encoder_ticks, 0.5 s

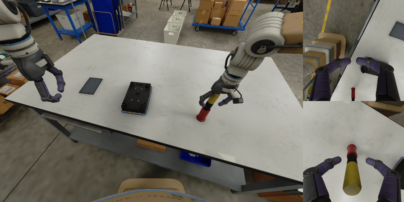R joints 116 30 -124 95 -63 18 59, 435 -264 141, 3 4 -100, -9 99 4, 59, tips 0 -38 138, 0 38 138. L joints 141 35 -124 110 -75 35 -12, 371 291 277, 1 0 -100, 98 19 1, 11, tips 0 14 130, 0 -14 131. Torso joints 464. Base. Head 0 50. Camera 102 0 569, 64 0 -77, 0 -100 0
3366,2392,635,3133,1326,2256,2715,59,0,-38,138,0,38,138,3652,2449,633,3294,1199,2446,1911,11,0,14,130,0,-14,131,464,0,0,2048,2049,2617

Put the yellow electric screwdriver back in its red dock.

3442,2482,681,3334,1270,2248,2814,60,0,-39,138,0,39,139,3651,2448,633,3292,1200,2446,1910,11,0,14,130,0,-13,131,464,0,0,2048,2049,2617
